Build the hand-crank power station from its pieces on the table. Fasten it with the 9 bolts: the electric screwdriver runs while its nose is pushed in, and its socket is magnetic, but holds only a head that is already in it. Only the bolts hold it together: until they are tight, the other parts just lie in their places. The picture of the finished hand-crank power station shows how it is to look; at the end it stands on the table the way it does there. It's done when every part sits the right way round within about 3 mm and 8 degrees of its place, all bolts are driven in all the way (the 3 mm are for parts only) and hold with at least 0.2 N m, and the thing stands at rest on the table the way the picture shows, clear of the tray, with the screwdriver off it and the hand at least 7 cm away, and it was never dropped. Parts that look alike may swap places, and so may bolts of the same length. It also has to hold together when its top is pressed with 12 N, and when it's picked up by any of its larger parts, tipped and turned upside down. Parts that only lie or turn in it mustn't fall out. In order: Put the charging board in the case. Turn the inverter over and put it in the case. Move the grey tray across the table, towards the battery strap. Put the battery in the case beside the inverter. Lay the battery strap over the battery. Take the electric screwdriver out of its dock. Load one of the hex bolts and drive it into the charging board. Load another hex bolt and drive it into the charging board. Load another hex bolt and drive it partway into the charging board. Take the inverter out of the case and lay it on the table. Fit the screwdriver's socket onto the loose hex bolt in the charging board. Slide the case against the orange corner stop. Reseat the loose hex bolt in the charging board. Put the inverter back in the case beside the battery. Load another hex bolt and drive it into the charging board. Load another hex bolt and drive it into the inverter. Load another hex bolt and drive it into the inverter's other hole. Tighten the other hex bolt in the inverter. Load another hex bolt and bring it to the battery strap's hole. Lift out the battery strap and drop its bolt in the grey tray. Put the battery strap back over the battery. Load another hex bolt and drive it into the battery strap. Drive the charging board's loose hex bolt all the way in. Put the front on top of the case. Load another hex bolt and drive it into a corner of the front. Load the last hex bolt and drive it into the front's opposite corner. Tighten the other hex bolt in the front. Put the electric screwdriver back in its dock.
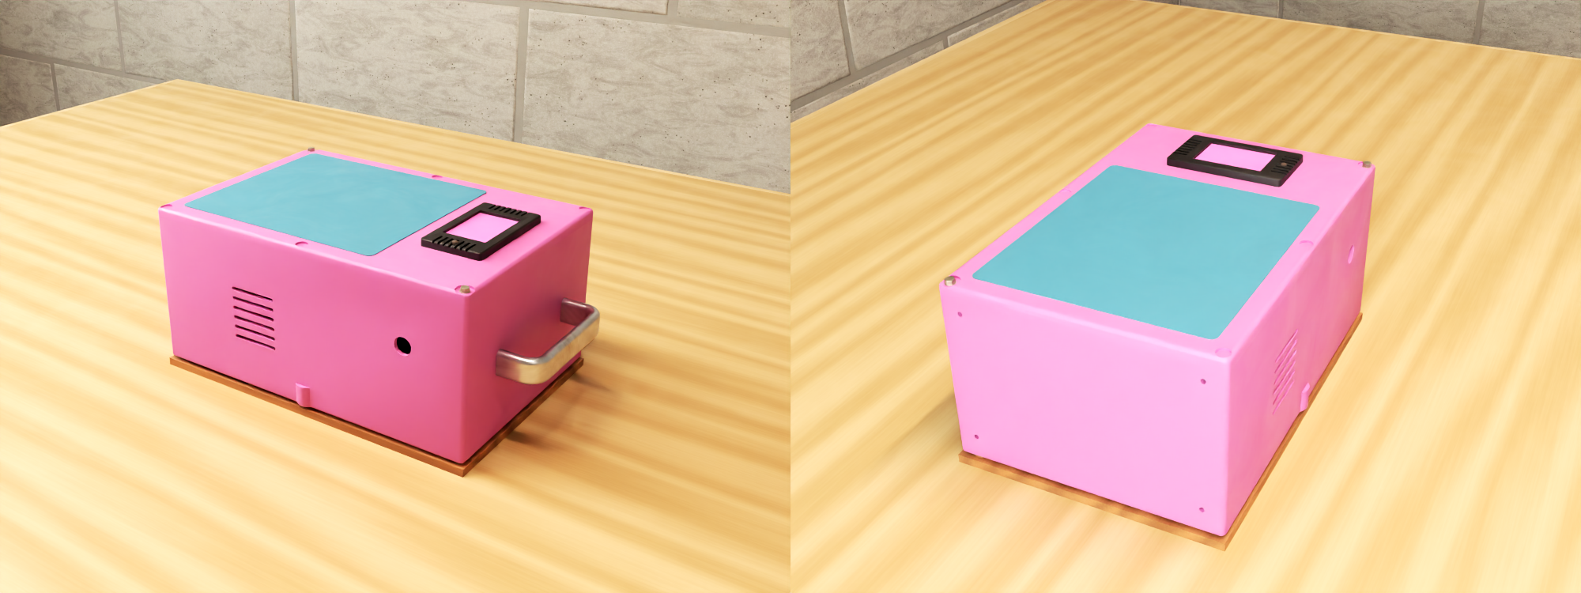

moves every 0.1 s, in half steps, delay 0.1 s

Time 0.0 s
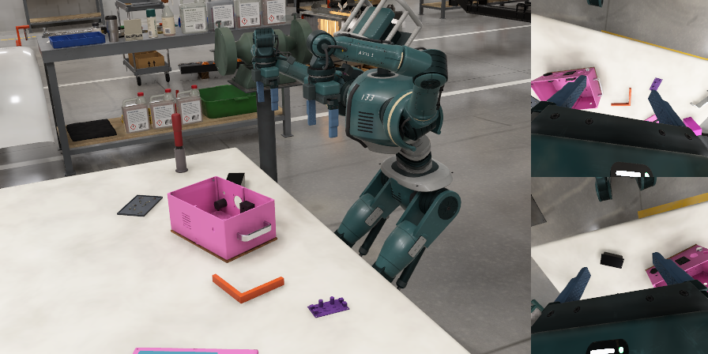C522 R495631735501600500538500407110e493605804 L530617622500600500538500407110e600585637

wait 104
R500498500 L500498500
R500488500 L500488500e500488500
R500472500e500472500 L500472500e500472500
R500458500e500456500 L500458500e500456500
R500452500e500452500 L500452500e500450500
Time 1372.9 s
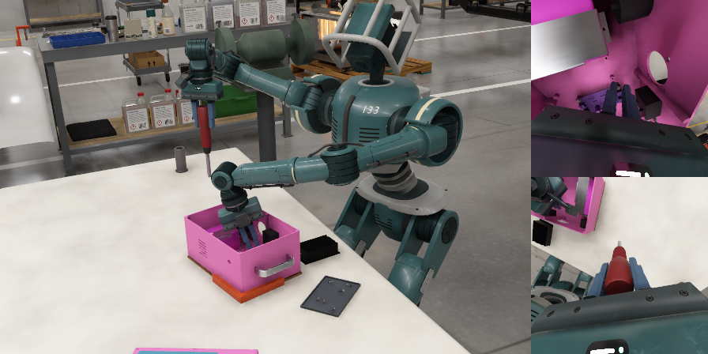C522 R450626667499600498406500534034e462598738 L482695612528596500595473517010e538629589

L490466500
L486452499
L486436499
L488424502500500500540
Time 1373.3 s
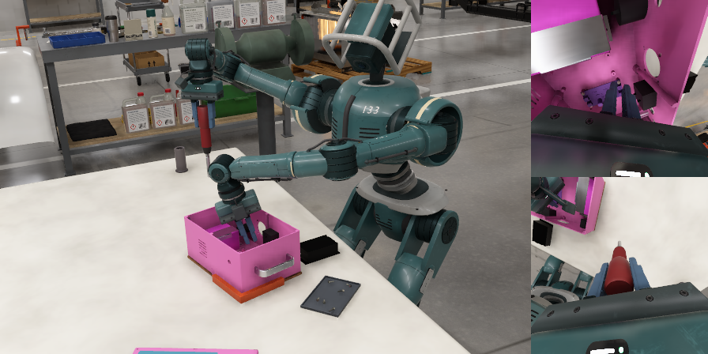C522 R450626667499600498406500534034e462598738 L480688611528596500595473517010e537626591

L490414500500500500540
L494412500500498502540
L508412502500496506540
L530420505498492508540e529444461
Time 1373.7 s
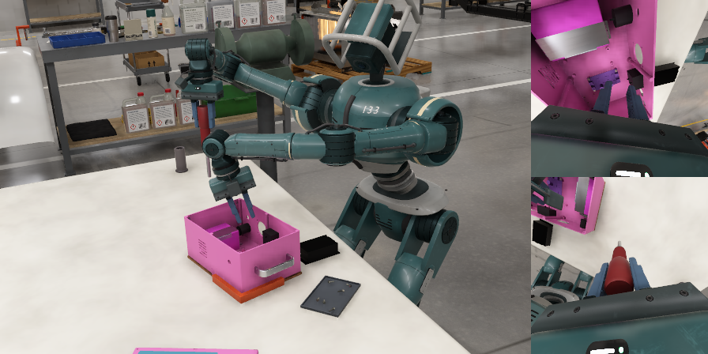C522 R450626667499600498406500534034e462598738 L478670611527596500595474517031e536617593

L556436506498486510540
L576456509498484512540
L588478509497484514540
L592496509498484512537
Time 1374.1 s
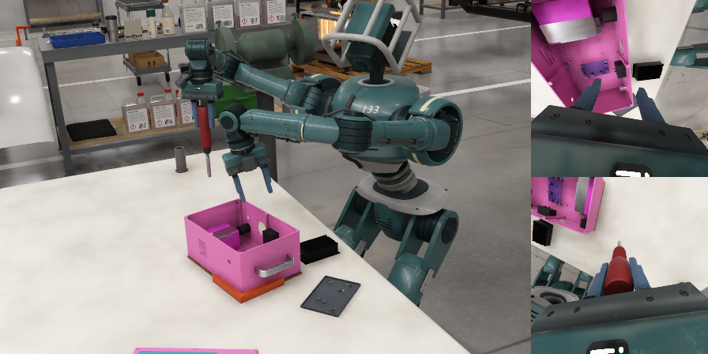C522 R450626667499600498406500534034e462598738 L488656613519598500595482526067e545607581

L592518507500484510500
L590538507500486510500
L586556505500486510500
L576568507502486510500
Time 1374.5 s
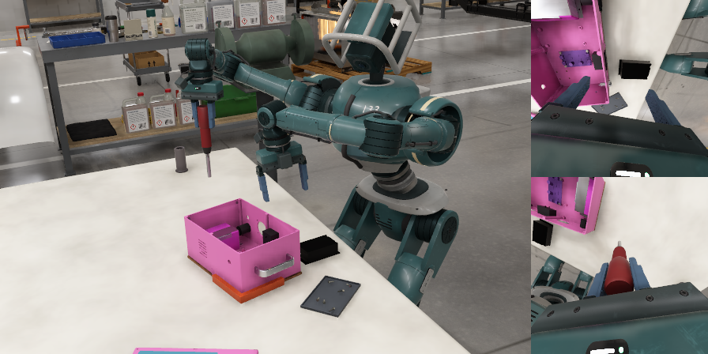C522 R450626667499600498406500534034e462598738 L507659615510600499593491536103e560606567

L562578506502488508500
L550584506502490506500e529532477
L536586503500490506500
L524578503500492506500
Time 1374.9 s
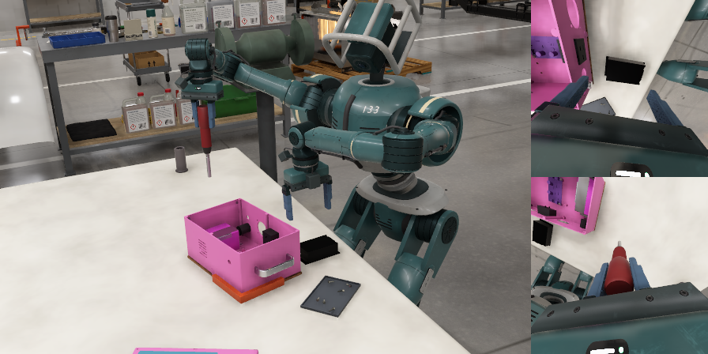C522 R450626667499600498406500534034e462598738 L521675616503600500590497544104e569612559

L514560505500494504500
L508536504
L504516502500500502500
L502504500
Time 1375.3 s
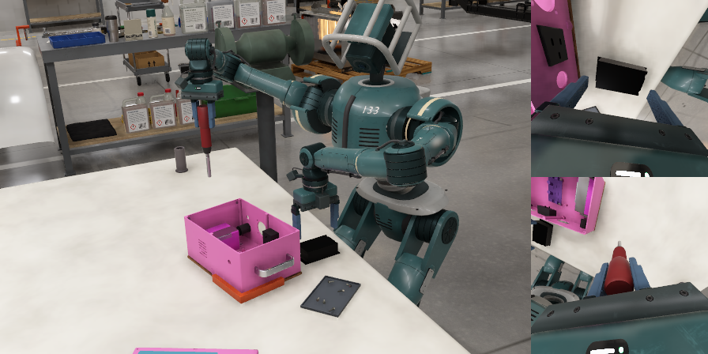C522 R450626667499600498406500534034e462598738 L524688617500600500587500549104e570618558

hold
hold
hold
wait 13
L500504500
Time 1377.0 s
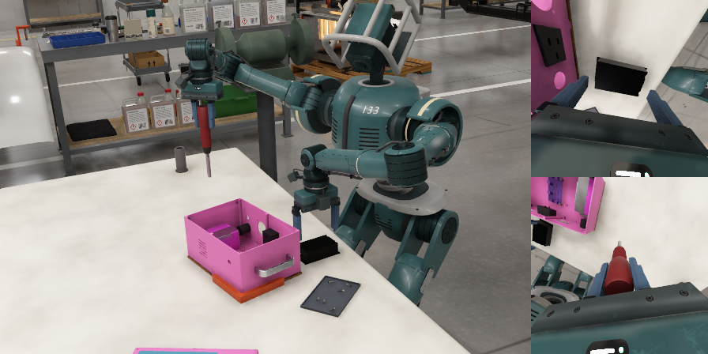C522 R450626667499600498406500534034e462598738 L525688617499600500588501548104e570619558

L500512500500498500500
L500522500
L500530500
L500532500
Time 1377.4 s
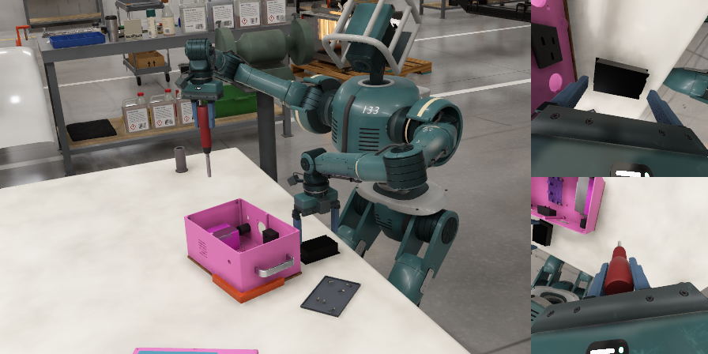C522 R450626667499600498406500534034e462598738 L524692617499600500587500549104e569620558

L500530500
L500522500502498500500
L500516500
L500508500500500500500
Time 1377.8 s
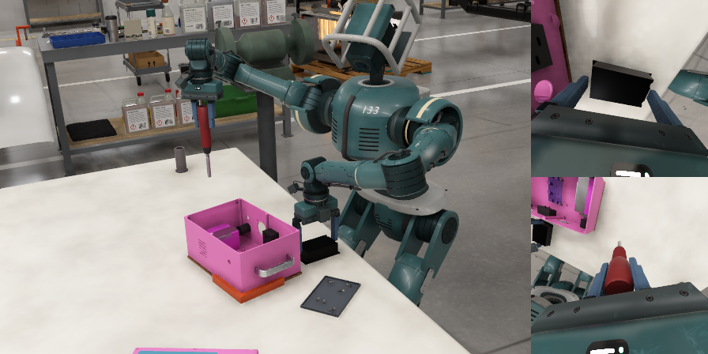C522 R450626667499600498406500534034e462598738 L524697617499600501587500550104e569624558

hold
hold
L500500500500500500460
L500500500500500500460
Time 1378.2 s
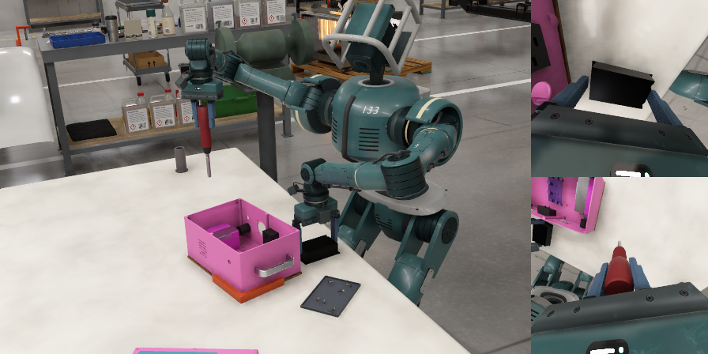C522 R450626667499600498406500534034e462598738 L524698617499600501587500549104e569625558

L500500500500500500460
L498500498500500500490
L498498498500500500490
L498496498500500500490
L498490500
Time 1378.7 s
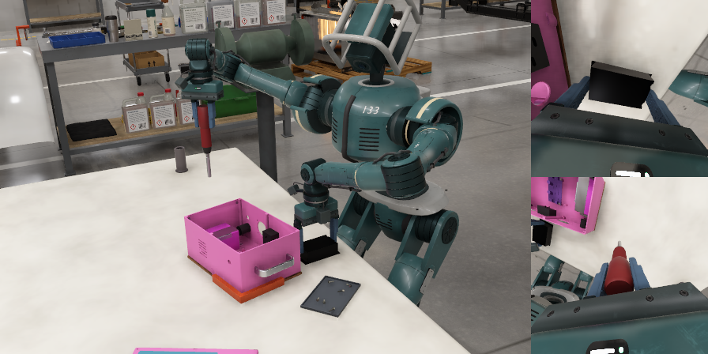C522 R450626667499600498406500534034e462598738 L525698617500600501587500549097e569625558

L500476500
L502462502
L502454500
L502454500
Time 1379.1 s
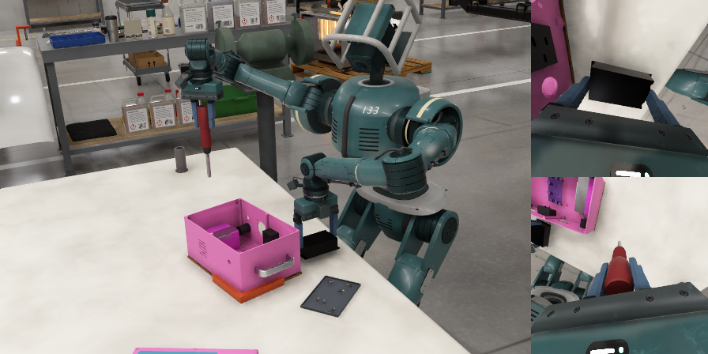C522 R450626667499600498406500534034e462598738 L525693617500600501587500549097e569623558

L500464500
L500476500
L500486500
hold
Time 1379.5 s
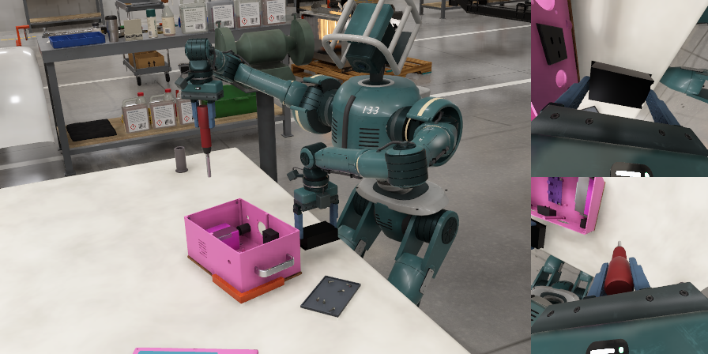C522 R450626667499600498406500534034e462598738 L525687617500600501587500549097e570619558

hold
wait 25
L500494500
L498482500
L494466498500498500500
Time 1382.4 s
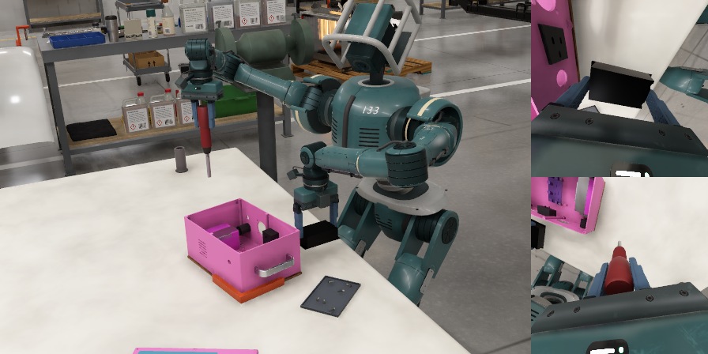C522 R450626667499600498406500534034e462598738 L525686617500600501587500549097e570619558

L488442500
L480420499e498454508
L472406499500498500500
L464402497500496502500
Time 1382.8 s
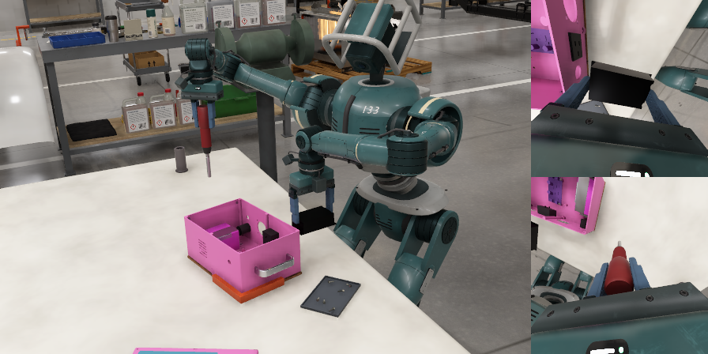C522 R450626667499600498406500534034e462598738 L521673616500600501587500550097e570613558

L454410494
L444418492498496500500
L432424491
L424434491500496500500
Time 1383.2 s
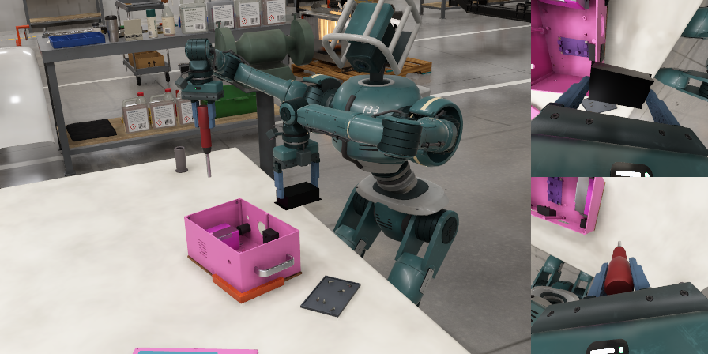C522 R450626667499600498406500534034e462598738 L511655615500600501585500553097e567604563

L414448489500496502500
L408464489500496502500
L402486488500496502500
L400506486500494502500
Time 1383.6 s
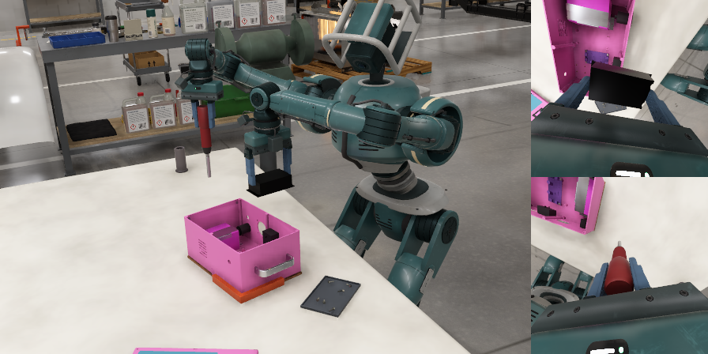C522 R450626667499600498406500534034e462598738 L492645613500600501584500555097e557600571

L402528486
L410544487498496502500
L428558489498494502500
L446562490
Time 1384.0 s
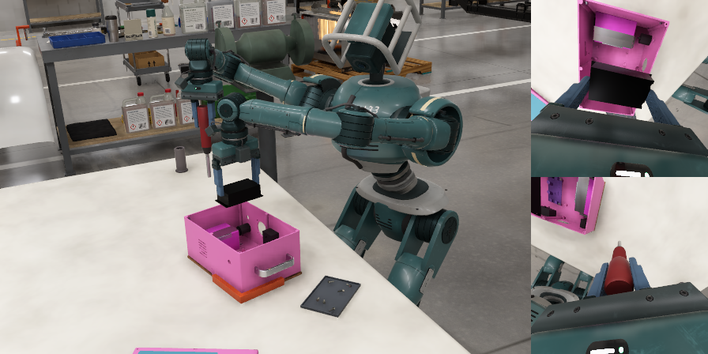C522 R450626667499600498406500534034e462598738 L473652610500600501582500558097e544604583

L466554493
L482536497500498502500
L494516500
hold
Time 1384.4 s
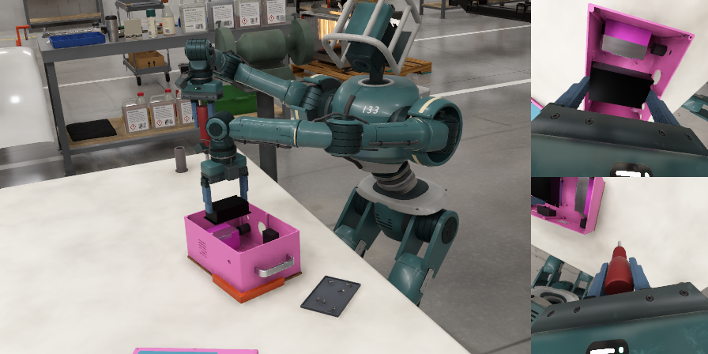C522 R450626667499600498406500534034e462598738 L466662609498600501580501559097e539611588

hold
hold
hold
hold
L500496500
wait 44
L502502500
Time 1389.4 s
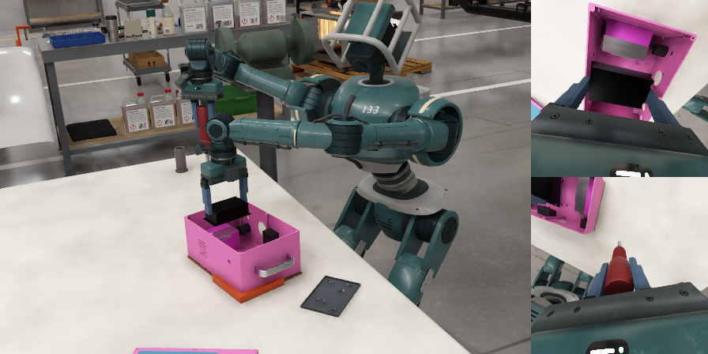C522 R450626667499600498406500534034e462598738 L466663609498600501580501560097e539611588

L502508500
L504522500
L504534500498500498500
L502544502
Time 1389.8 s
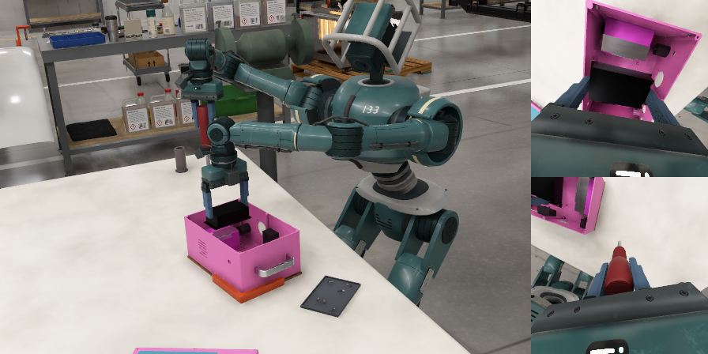C522 R450626667499600498406500534034e462598738 L466666609498600500580501560097e539613588

L500546502500500500500
L502550500
L502550496
L500550498
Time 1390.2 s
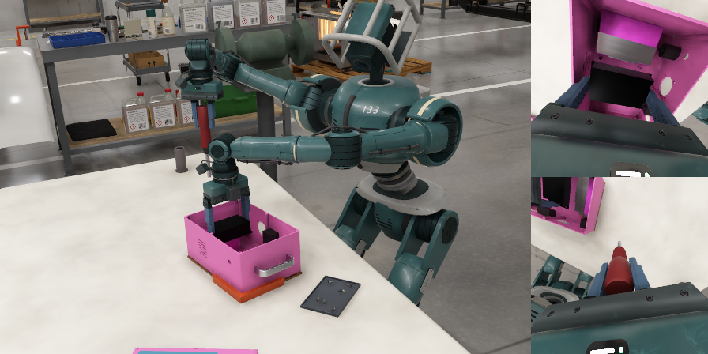C522 R450626667499600498406500534034e462598738 L467677609499600500580501560097e539618587

L500548500
L500544502
L500536500
L500526500
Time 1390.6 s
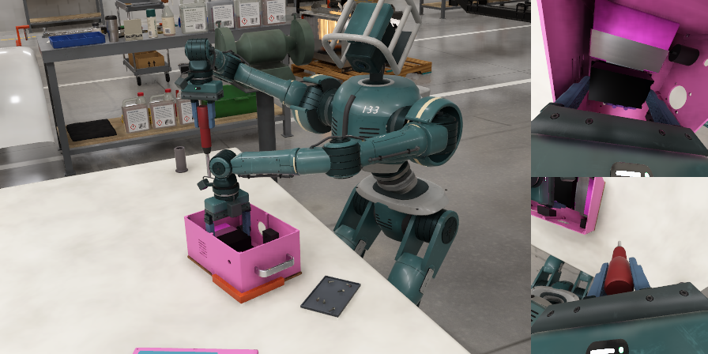C522 R450626667499600498406500534034e462598738 L466688609499600500580501560097e539624587

L500518502
L500510502
L500504502
hold
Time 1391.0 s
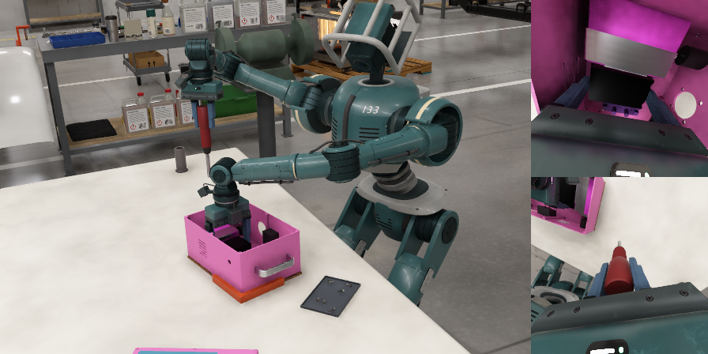C522 R450626667499600498406500534034e462598738 L466692609499600500580501560097e538627588

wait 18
L502498500
hold
L502498502
L500498502
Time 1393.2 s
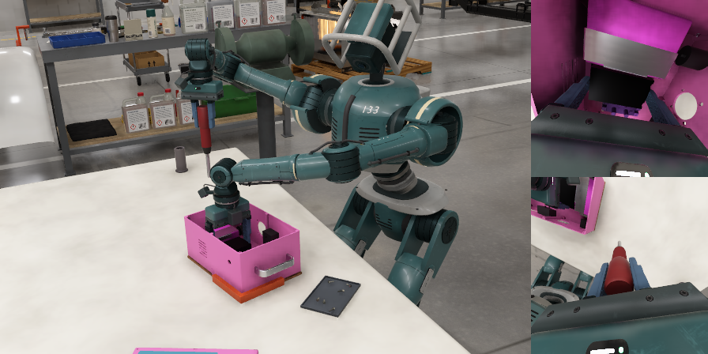C522 R450626667499600498406500534034e462598738 L466693609499600500580501560097e538627588

L500502500500500500514
L500502500500500500507
hold
hold
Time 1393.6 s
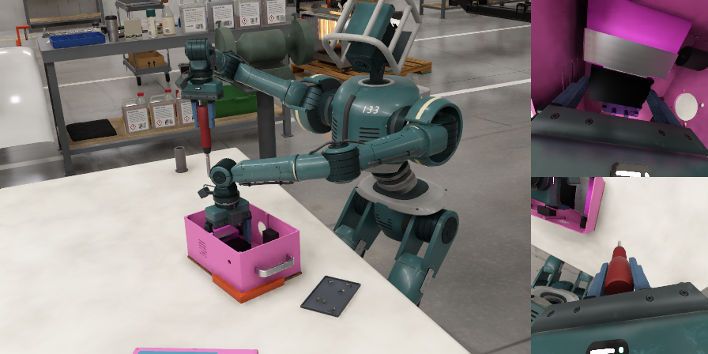C522 R450626667499600498406500534034e462598738 L466693609499600500580501560104e538627588

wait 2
L502500500
L502494500
L500486500
L500476500
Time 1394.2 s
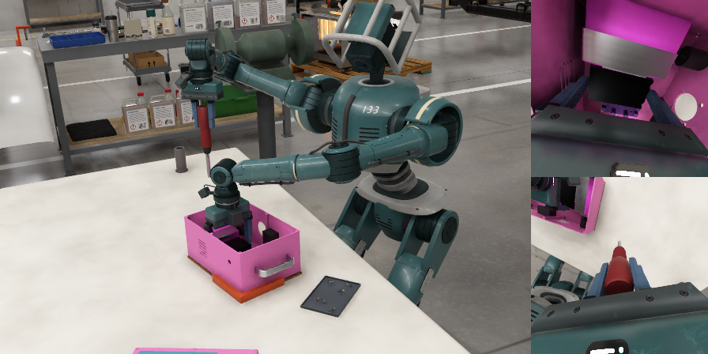C522 R450626667499600498406500534034e462598738 L467693609499600500580501560104e538627588

L500468500
L500462500
L500462500
L500470498
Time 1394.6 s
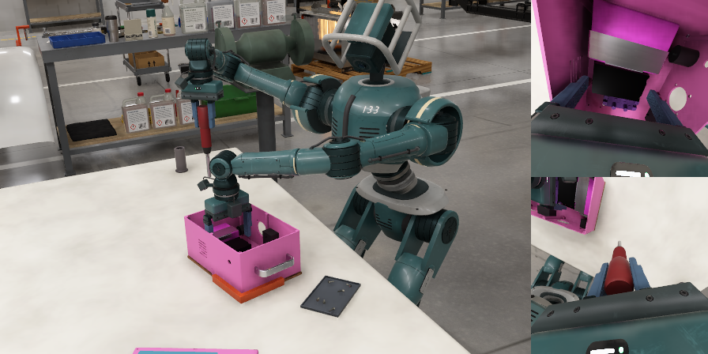C522 R450626667499600498406500534034e462598738 L466687609499600500580501560104e538624587

L500482498
L500492500
hold
hold
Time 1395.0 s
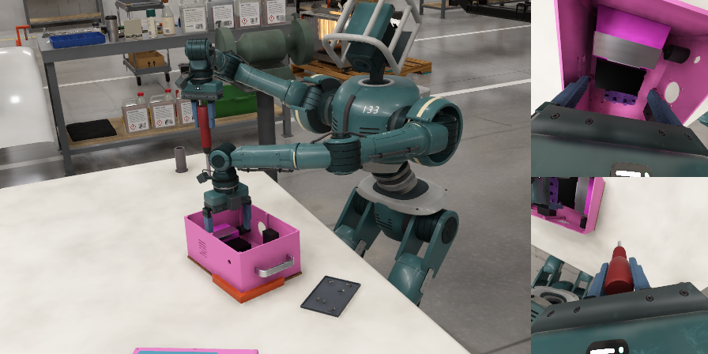C522 R450626667499600498406500534034e462598738 L466682609499600500580501560104e539621587

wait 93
L500496500
L500488500
L500470500500502500460
L502446500500502500460
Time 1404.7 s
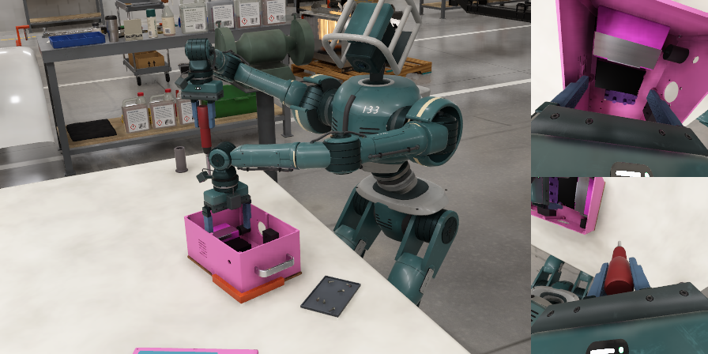C522 R450626667499600498406500534034e462598738 L466681609499600500580501560104e539621587

L508428496500510500460
L518420491500526500460e517450485
L533422483500544500460
L551434470500560500460
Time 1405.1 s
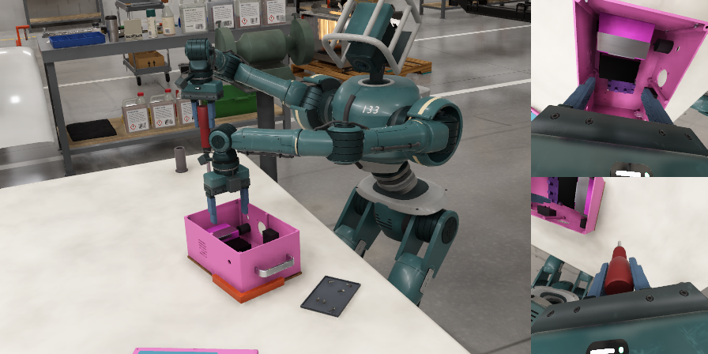C522 R450626667499600498406500534034e462598738 L468667608499600500586501552077e540613586

L570448459500568500460
L578466451500566500460
L582478447500564500460
L584492447500560498500
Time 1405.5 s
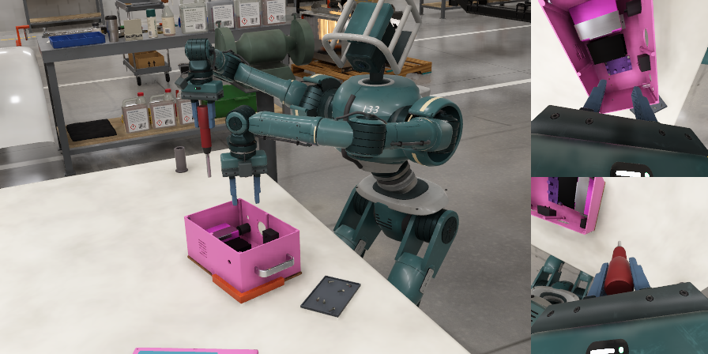C522 R450626667499600498406500534034e462598738 L481656600498600500600502509041e552607573

L586504447500558498500
L588516445500556498500
L588528445500554498500
L588540443500556498500
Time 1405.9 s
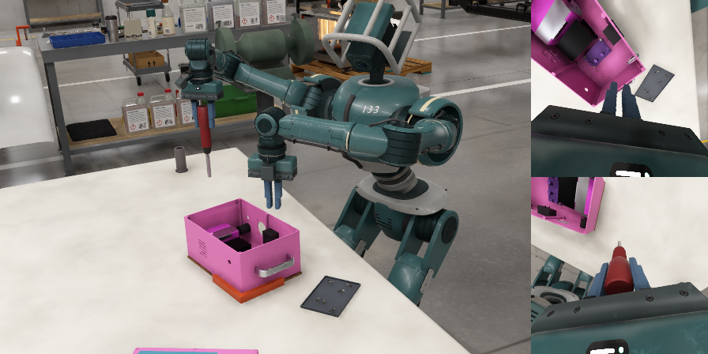C522 R450626667499600498406500534034e462598738 L499656589499600501594502466010e569609560

L582550445500554500500
L578558449500552500500
L570564457498550498500
L563572462498550498500e567528486
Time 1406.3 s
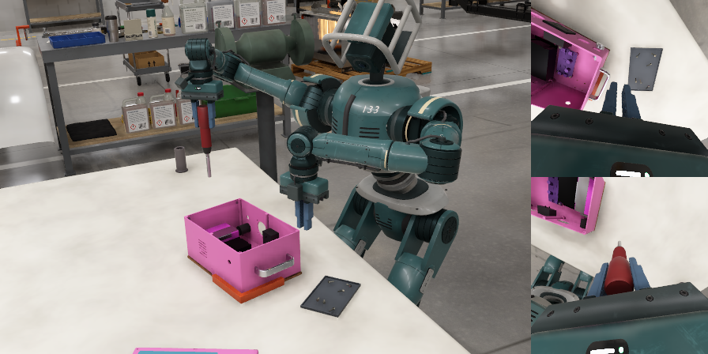C522 R450626667499600498406500534034e462598738 L517666578499600501574502433010e588616551

L553578470500548498500
L545584474500546500500
L537588477500542500500
L527590483500538500500
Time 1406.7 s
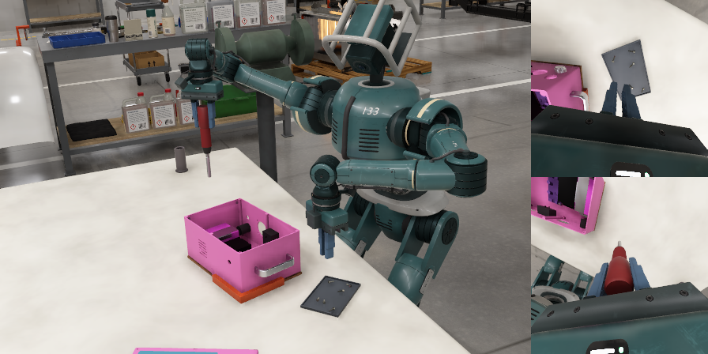C522 R450626667499600498406500534034e463598737 L529682571500600501546501411010e601623549

L518580489500532500500
L512556492500522500500
L506532496500514500500
hold
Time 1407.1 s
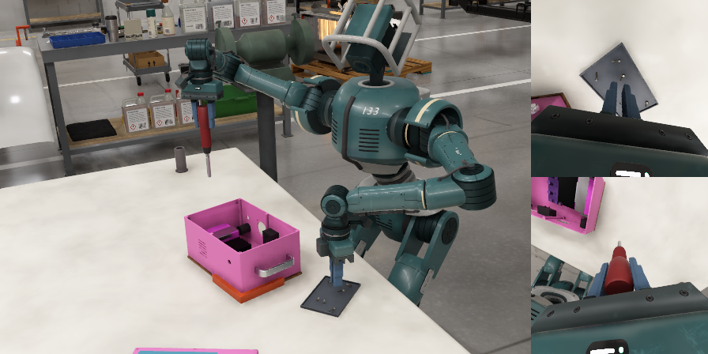C522 R450626667499600498406500534034e463598737 L533699568500600501524501403010e605630549

L502502500
hold
L500500500
hold
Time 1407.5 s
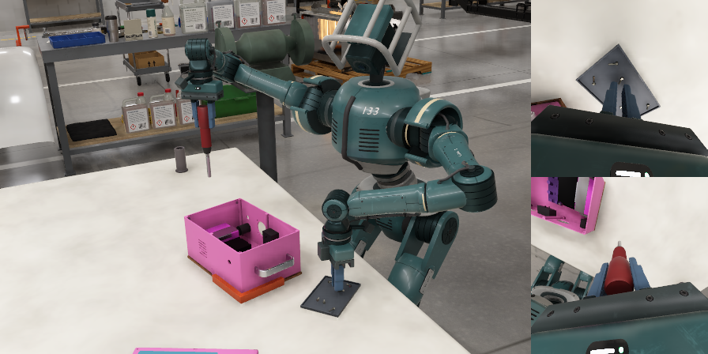C522 R450626667499600498406500534034e462598737 L534700568500600501521501402010e605630549

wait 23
L500502500
L502506502498502500500
L502510502
L502512502
L500512500
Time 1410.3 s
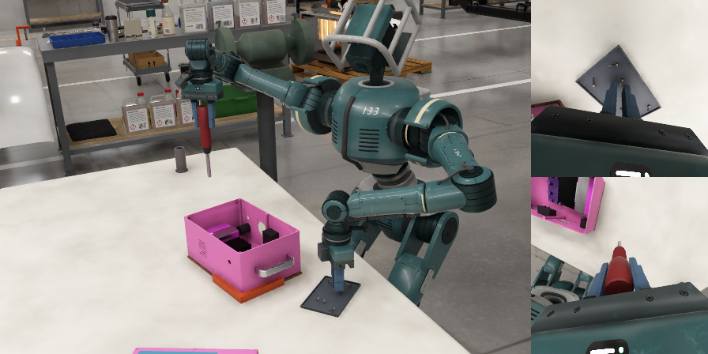C522 R450626667499600498406500534034e463598737 L534701568500600500520500402010e605631549

L500510500500502500500
L500506500
L500504500
hold
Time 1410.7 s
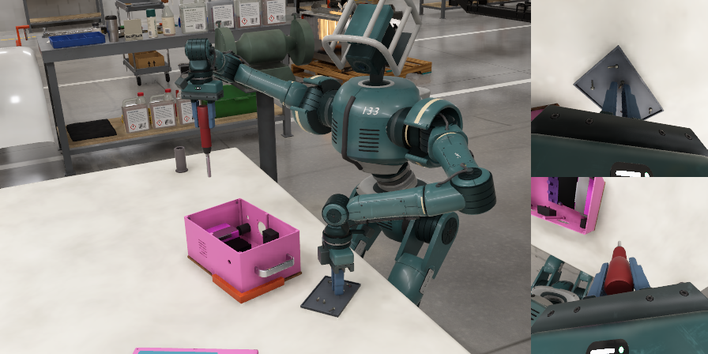C522 R450626667499600498406500534034e463598737 L534703568500600500519500402010e604632549

L502502500500500500490
hold
hold
hold
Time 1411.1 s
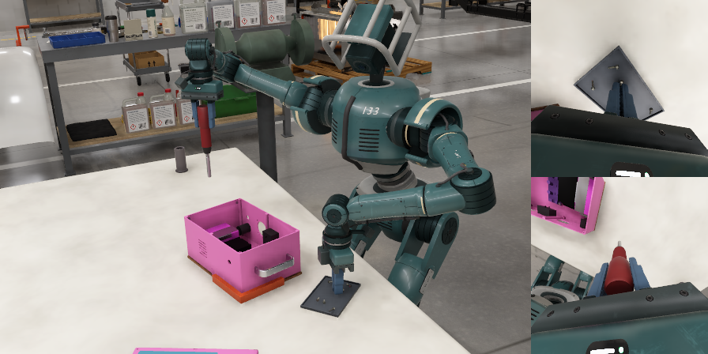C522 R450626667499600498406500534034e463598737 L534704569500600500519500402003e604632549

L500500498
L500498498
L500492498
L500484500
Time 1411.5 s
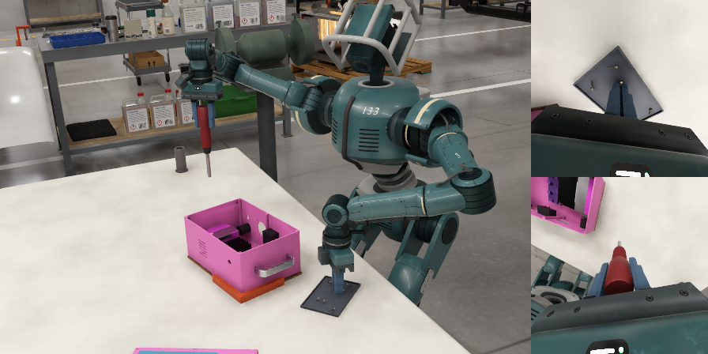C522 R450626667499600498406500534034e462598737 L534704568500600500520500402002e604632549

L500480500
L500480500
L500484500
L500490500
